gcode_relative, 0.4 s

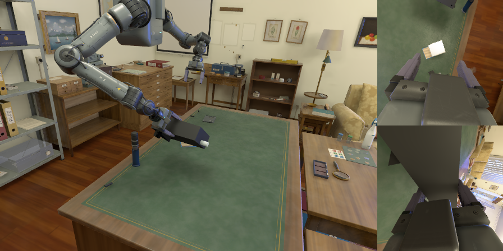R 260 -286 278, 54 56 -63, 27 59 76, 79. L 285 146 425, -9 -46 -89, -98 19 0, 94. Base. Camera 469 -1333 750, -12 91 -40, 99 15 5

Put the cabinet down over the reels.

T1 G91 G1 X0.0 Y52.0 Z24.6 A13.7 B-6.0 C14.2 S68.7
